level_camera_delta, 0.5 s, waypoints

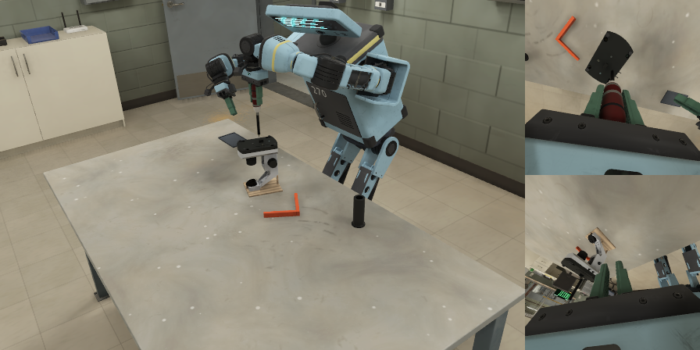R -171 743 1943, 32 79 -52, 25 46 85, 14. L -61 619 1727, 0 100 0, -58 0 81, 31. Base. Camera 983, -3 48 88, 100 6 0

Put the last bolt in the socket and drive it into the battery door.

R473486565532444548500 L500504500500506500490 B500500500
